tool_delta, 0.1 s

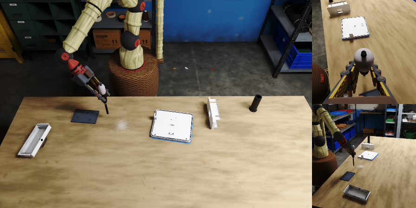R -280 942 890, 59 78 -22, -32 -2 -95, 29. Base. Camera 1893, 0 75 66, 100 0 0

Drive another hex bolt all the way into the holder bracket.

R457503466500500501471
